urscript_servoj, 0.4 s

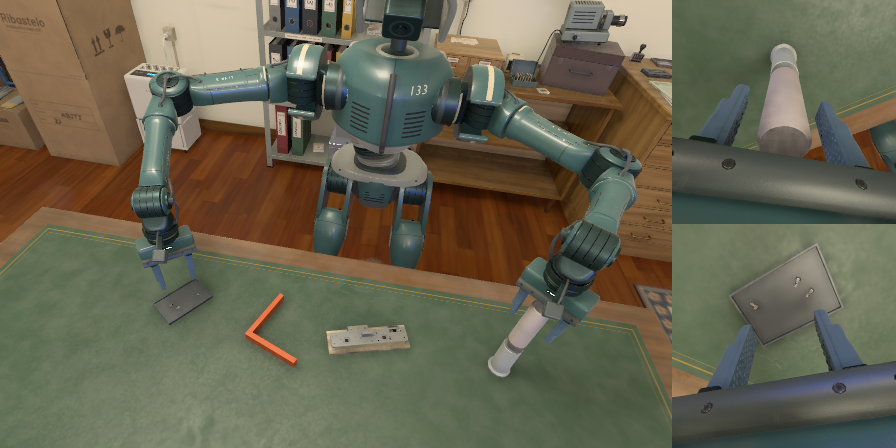R joints 88 68 -107 87 -87 64 -22, 482 -418 69, 12 9 -99, 64 -77 0, 56. L joints 85 52 -80 82 -93 97 -10, 521 329 188, -2 -1 -100, -64 -76 2, 64. Torso joints 367. Base. Camera 996 1 796, -73 -9 -68, -17 98 6
servoj([1.5295, 1.1897, -1.8600, 1.5159, -1.5115, 1.1113, -0.3921]) # right
rq_move(126) # right
servoj([1.4813, 0.9067, -1.3898, 1.4332, -1.6247, 1.6865, -0.1801]) # left
rq_move(106) # left
set_torso([0.367])
set_base([0.000, 0.000, 0.0000])

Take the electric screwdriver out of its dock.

servoj([1.4467, 0.9123, -1.3984, 1.4418, -1.6401, 1.6467, -0.1786]) # left
